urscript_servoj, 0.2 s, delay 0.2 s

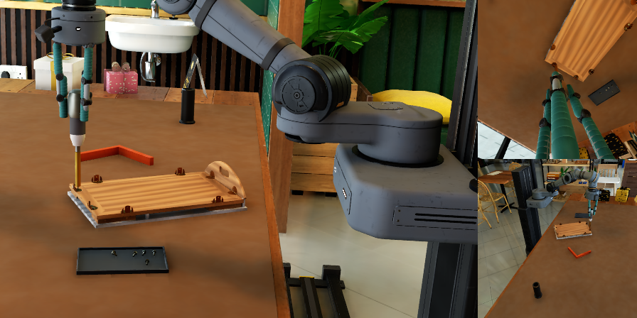R joints -7 36 53 36 -35 109 16, 648 -214 190, 2 -2 -100, -98 -19 -1, 37. Torso joints 684. Base. Camera 337 1227 528, -1 -96 -28, -100 -1 6
servoj([-0.1296, 0.6201, 0.9258, 0.6290, -0.6183, 1.8956, 0.2798])
rq_move(182)
set_torso([0.684])
set_base([0.000, 0.000, 0.0000])

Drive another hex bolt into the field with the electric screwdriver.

servoj([-0.1507, 0.6477, 0.9332, 0.6394, -0.6052, 1.8696, 0.2862])
rq_move(216)
set_base([0.000, 0.000, -0.0002])
